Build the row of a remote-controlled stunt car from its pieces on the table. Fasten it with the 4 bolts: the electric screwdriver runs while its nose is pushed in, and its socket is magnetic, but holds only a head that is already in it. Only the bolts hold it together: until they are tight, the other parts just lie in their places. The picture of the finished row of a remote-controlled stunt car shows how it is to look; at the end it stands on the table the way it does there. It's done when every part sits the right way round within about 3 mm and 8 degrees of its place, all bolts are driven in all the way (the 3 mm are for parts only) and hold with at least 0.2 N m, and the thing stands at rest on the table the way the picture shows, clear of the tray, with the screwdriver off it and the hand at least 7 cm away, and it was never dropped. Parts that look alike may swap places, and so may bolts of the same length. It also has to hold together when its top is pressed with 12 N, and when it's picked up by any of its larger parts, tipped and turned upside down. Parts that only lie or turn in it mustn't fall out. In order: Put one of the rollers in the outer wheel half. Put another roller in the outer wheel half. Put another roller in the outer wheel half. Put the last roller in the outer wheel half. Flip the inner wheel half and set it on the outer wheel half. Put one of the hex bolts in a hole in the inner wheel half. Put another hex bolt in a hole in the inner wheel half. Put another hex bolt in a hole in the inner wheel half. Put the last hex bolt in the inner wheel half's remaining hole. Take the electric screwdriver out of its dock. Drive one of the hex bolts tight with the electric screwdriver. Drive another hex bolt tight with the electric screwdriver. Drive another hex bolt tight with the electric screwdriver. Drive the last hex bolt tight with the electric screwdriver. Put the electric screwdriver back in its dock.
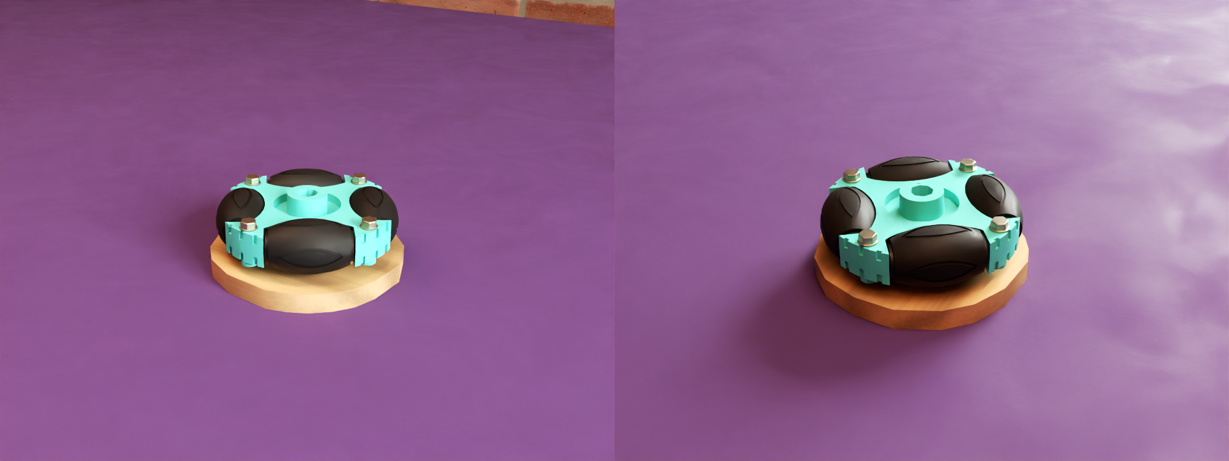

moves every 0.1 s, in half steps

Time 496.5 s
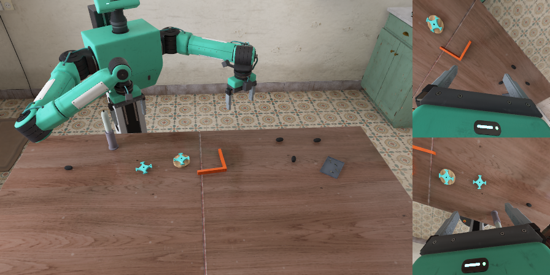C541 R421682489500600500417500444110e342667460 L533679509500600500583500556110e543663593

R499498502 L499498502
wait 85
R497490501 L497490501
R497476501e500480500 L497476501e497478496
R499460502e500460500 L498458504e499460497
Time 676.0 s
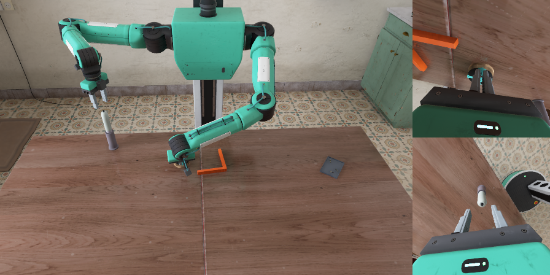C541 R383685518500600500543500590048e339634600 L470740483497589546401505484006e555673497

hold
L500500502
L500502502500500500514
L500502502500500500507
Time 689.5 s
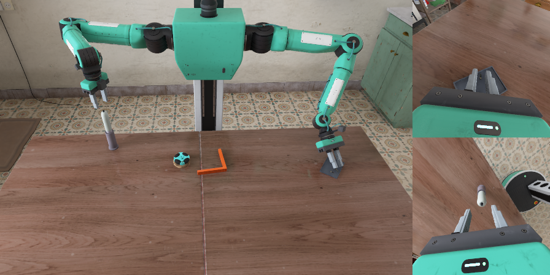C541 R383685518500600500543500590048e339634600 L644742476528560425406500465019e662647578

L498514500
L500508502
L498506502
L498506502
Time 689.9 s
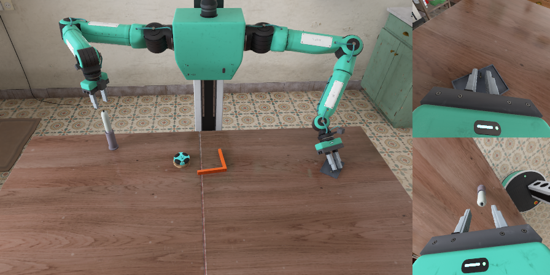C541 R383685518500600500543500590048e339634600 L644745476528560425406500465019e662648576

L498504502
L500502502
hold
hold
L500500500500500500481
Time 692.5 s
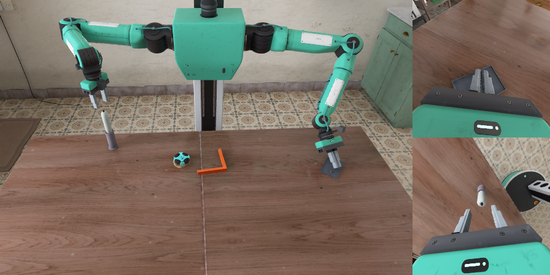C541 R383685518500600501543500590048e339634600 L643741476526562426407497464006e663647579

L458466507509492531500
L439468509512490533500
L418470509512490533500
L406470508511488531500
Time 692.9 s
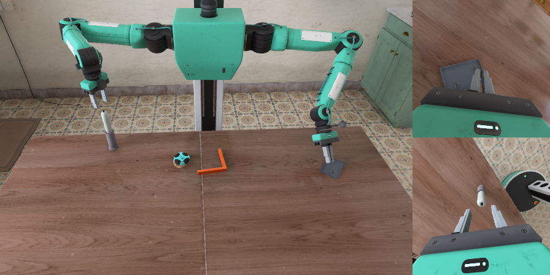C541 R383684518500600500543500590048e339634599 L631735478515573433412478457006e663645582

L403474511513488529500
L403478513513490527500
L405482515511490523500
L403482513510490521500
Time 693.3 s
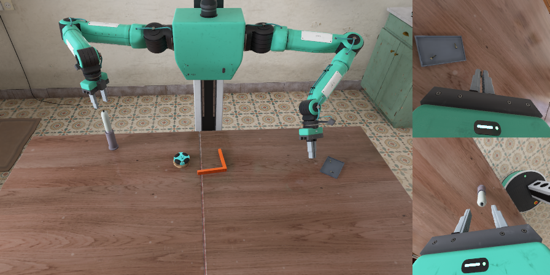C541 R383685518500600500543500590048e339634599 L611730480506580440422467447006e662645576

L401484511510490521500e487500441
Re500502500 L400488509510492519500
L398490507512492519500e480504428
Re500508498 L398492509512492517500
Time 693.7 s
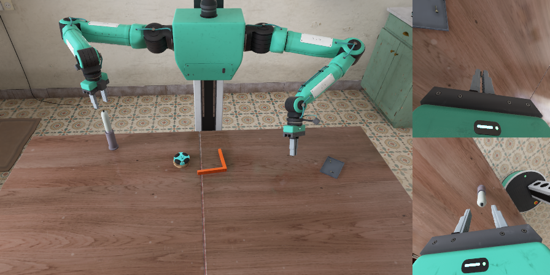C541 R383685518500600501543499590048e339633600 L590728482498585447431461439006e659647564

L398490507510490517500e471504419
Re500516498 L401502511512490517500
L401492511512490517500e463504420
Re498512498 L397496517512492517500
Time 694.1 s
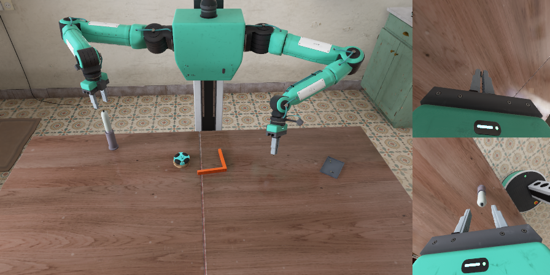C541 R383685518500600501543499590048e339633600 L569727484492589454440459431006e653650548

L399490515512492515500
L399500515512490515500
L401496511512490515500e443514424
Re500500498 L399498511514490515500
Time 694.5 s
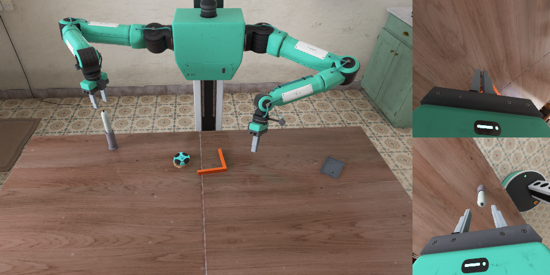C541 R383685518500600501543500590048e339634600 L547726486485591461450459424006e642653531

L399500511514490515500
L397502513514490517500e432524435
Re500502498 L397498515514490517500
L397500517514490515500
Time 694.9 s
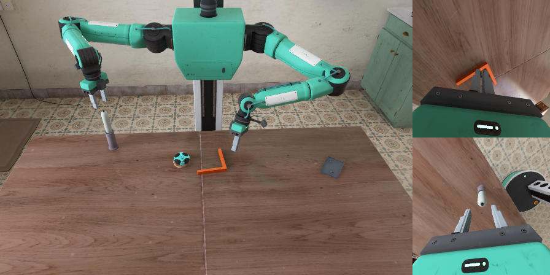C541 R383684518500600501543500590048e339633600 L528726488479592468459462417006e628658517

L401504515516488514500
L398502509518488516500e423524456
Re498502498 L400508509518488516500
L402508509520486516500
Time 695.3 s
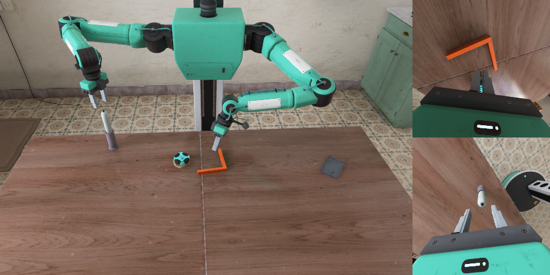C541 R383685518500600500543500590048e339633600 L504727491470593479471470409006e612664507

L403514511522484518500
L402516509524484517500e428538482
Re500502498 L415522509528484517500
L434522507528482517500e456540499
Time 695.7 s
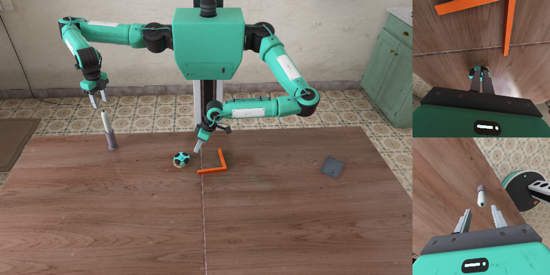C541 R383685518500600500543500590048e339633600 L484731492462592491485485402006e598673503

Re498510496 L459526509528484517500
L478520504522486514500
L494526505513492507500
L500516502
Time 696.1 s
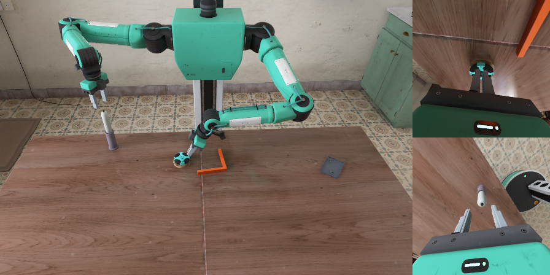C541 R383685518500600500543500590048e339634600 L478737493454589502496500400006e595680505

L502510502
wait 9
L502498502
hold
hold
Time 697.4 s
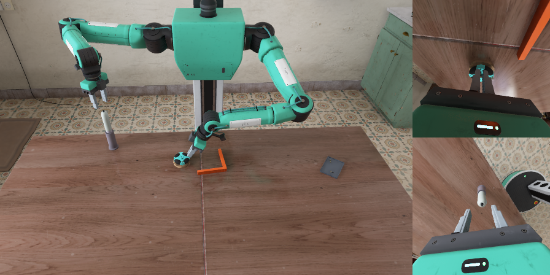C541 R383685518500600500543500590048e339634600 L478738493454589502495500400006e595681505

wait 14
L502502504498500500500
L505504506494500501500
L505504506494500501500
L502504504
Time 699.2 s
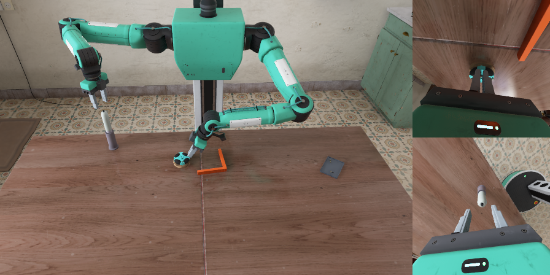C541 R383685518500600500543500590048e339634600 L478739494454589499495497400006e595681506

hold
L500502502
hold
hold
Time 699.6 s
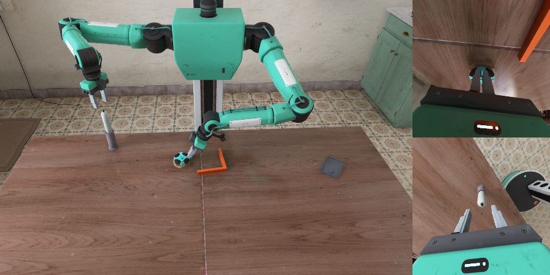C541 R383685518500600500543500590048e339634600 L478740494454589499495497400006e595682506

L502500502
hold
L502500500
hold
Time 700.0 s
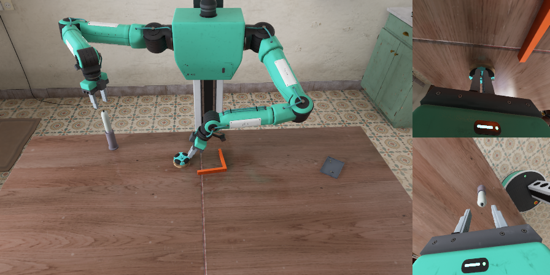C541 R383685518500600500543500590048e339634600 L478740494454589499495497400006e595682506

L500500502
hold
hold
L502498502
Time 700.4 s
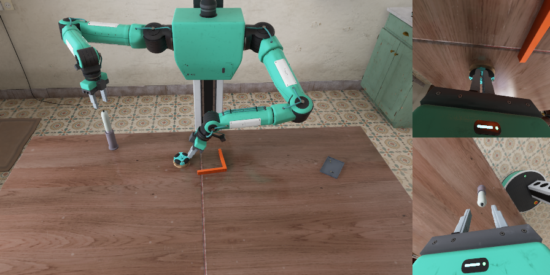C541 R383685518500600500543500590048e339634600 L478740494454589499495497400006e595682506

hold
hold
hold
hold
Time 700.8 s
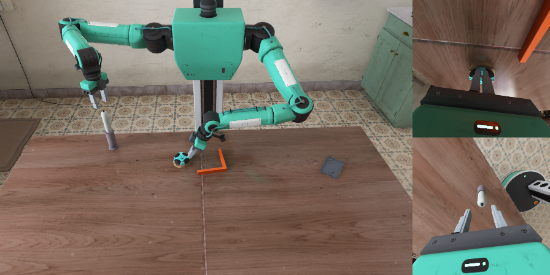C541 R383685518500600500543500590048e339634600 L478740494454589499495497400006e595682506

hold
hold
hold
hold
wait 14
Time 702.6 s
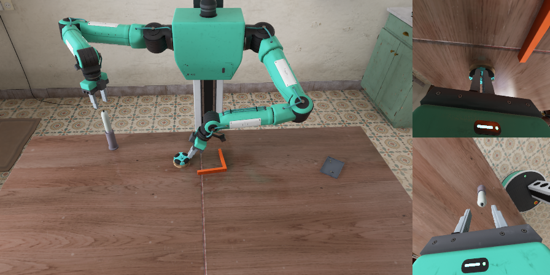C541 R383685518500600500543500590048e339634600 L478740494454589499495497400006e595682506

L502500500
L502504500
hold
L500504502500500500514
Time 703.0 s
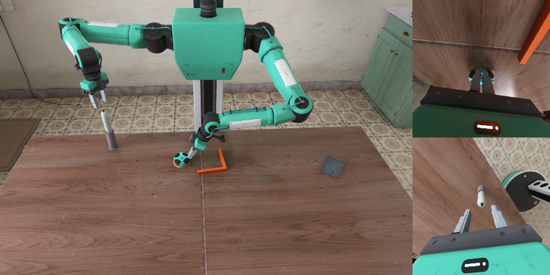C541 R383685518500600500543500590048e339634600 L478741494454589499495497400007e595682506

L500502502500500500507
L502500502
hold
hold
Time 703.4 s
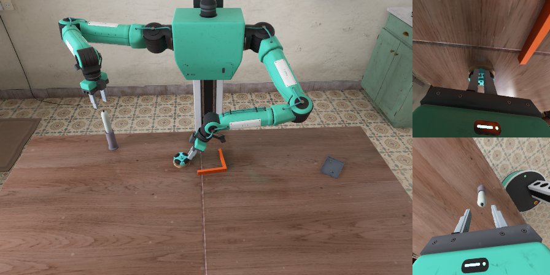C541 R383685518500600500543500590048e339634600 L478741493454589499495497400013e595682506

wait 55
L504494502
L510484503
L516474502498500498500
L520468502493502493500
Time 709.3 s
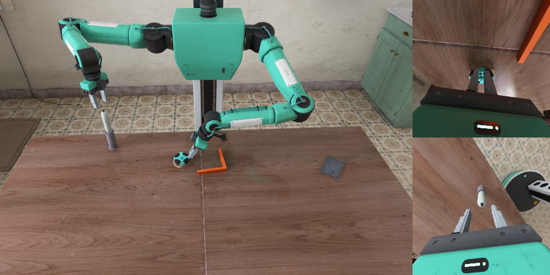C541 R383685518500600500543500590048e339634600 L480739494454589499495497400013e597681506

L530464501490504483500
L550464496489504475500
L574464494487506469500e519438486
L592472494487506471500
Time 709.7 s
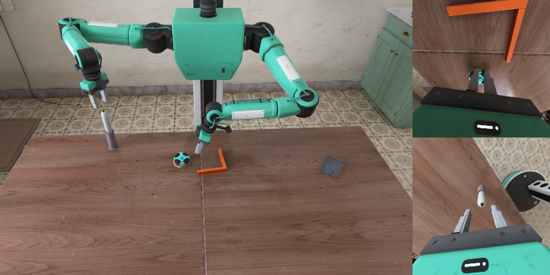C541 R383685518500600501543500590048e339634600 L489731493469595493491489401013e599671503

L602478491489506473500
L604482491491504475500
L601480487491504475500
L603484489491506477500e554458518
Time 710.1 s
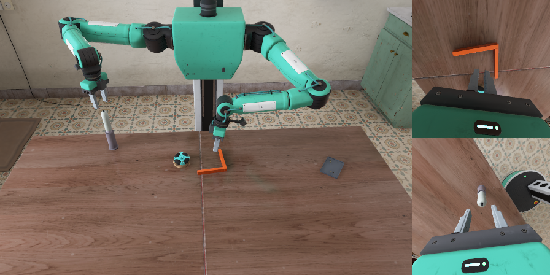C541 R383685518500600500543500590048e339633600 L510727490486598486485484402013e610662506

L608488490492506479500
L606488492494504481500
L606490492494504481500
L605494488494504481500e554470536
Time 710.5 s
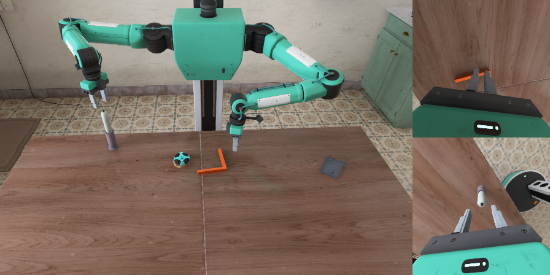C541 R383685518500600500543500590048e339634600 L529725488498598482480482404013e623655512

L605500484494502481500
L605502486496502480500
L607504488496504480500
L607504486496504482500
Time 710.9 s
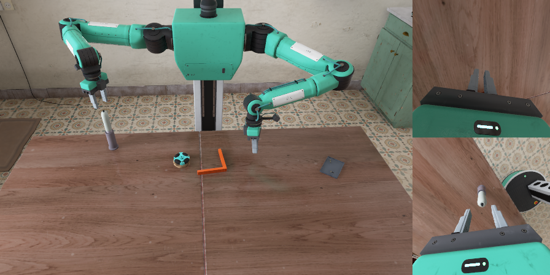C541 R383685518500600500543500590048e339634600 L554726485512597477474481405013e634651522

L609504488496504482500e548482551
L609504488496502480500
L605506488494502481500
L601510489496504480500
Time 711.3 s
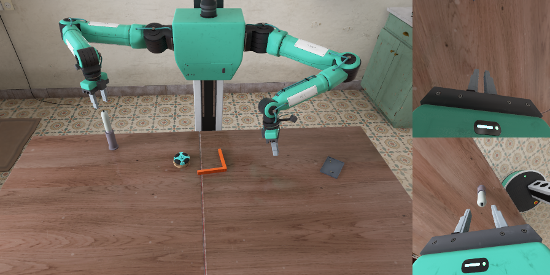C541 R383685518500600500543500590048e339634600 L576727482524593474470482406013e644648533

L601510489496504480500e531490543
Re500500498 L603510487496502480500
L605508484496502480500
L605508486496504478500
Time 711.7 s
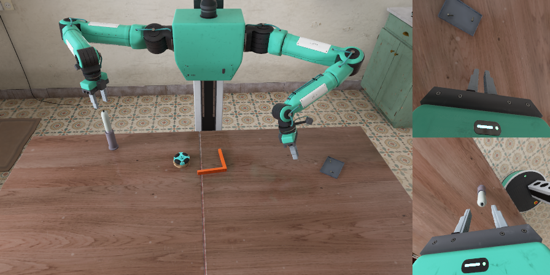C541 R383685518500600500543500590048e339634600 L595729479535589471465484408013e650646542

L604510491496504478500
L600508491497504476500
L597512489497502474500e510498521
Re500502498 L600520491497502470500
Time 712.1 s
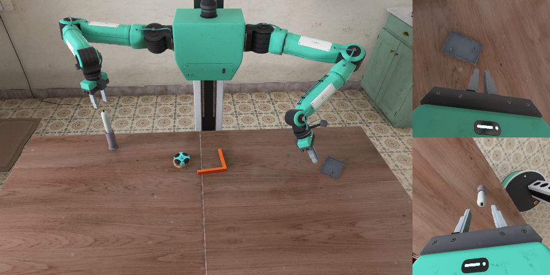C541 R383684518500600500543500590048e339633600 L619732476550580468460489409013e654646549

L594528494496504468500e500508504
Re498510498 L580534495496504464500
L558532494496504466500e485514470
L532538496499502474500
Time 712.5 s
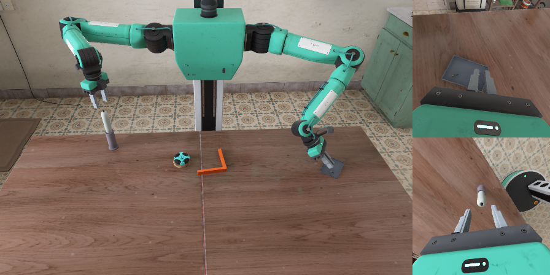C541 R383685518500600500543500590048e339634600 L636739475567566465456497410013e653650548

L511522495498502482500
L502514502
hold
hold
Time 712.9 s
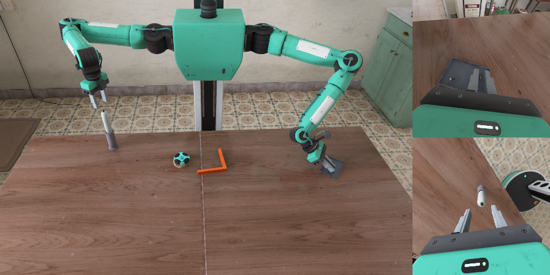C541 R383685518500600500543500590048e339634600 L638742474571560464455500411013e651652545

hold
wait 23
L500500500
L500506500
L500508500
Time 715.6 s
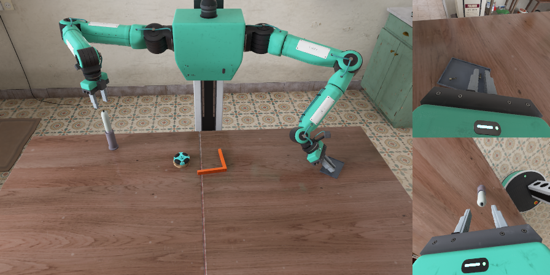C541 R383685518500600500543500590048e339634600 L638743474571560464455500411013e651652544

L500508500
L500506500
L500506500
L500506500
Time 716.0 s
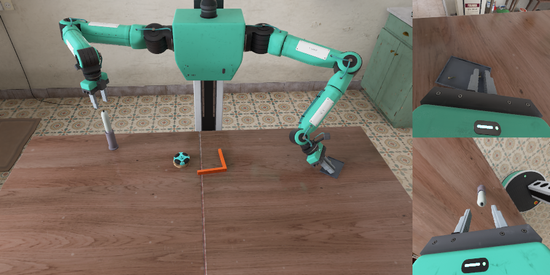C541 R383685518500600500543500590048e339634600 L638745474571560464455500411013e650653543

L500506500
hold
L500500504
L500500504500500500487
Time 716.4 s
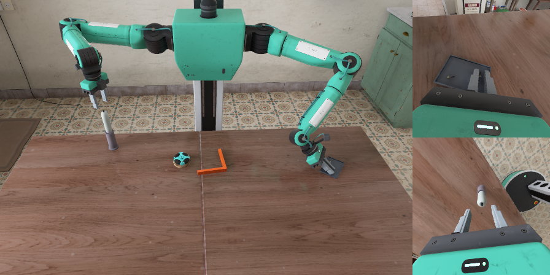C541 R383685518500600500543500590048e339634600 L638745473571560464455500411013e650653543

hold
hold
hold
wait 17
L500488502
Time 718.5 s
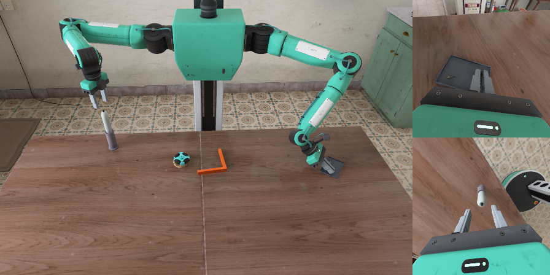C541 R383685518500600500543500590048e339634600 L637745474572560464455500411006e650653543

L500474502498498502500
L496468502491494509500
L492472505484488516500
L476476505478486523500
